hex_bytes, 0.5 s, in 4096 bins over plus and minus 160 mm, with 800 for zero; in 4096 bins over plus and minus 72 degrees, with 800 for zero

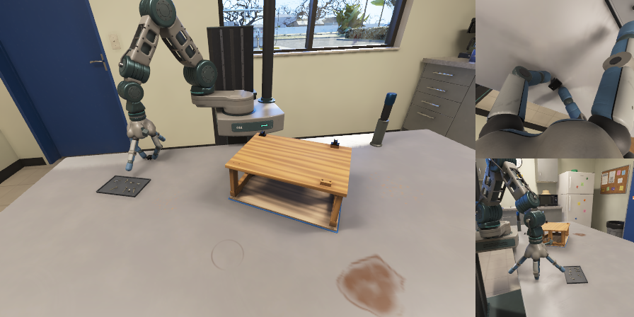R -388 426 780, 0 100 0, -98 0 22, 27, tips 0 -23 157, 124 0 138, 0 23 157, -124 0 138. Base. Camera 448, -2 51 86, 100 4 0

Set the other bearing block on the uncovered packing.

80080081A800800800E398008408008008008008007B9805800800800800800800
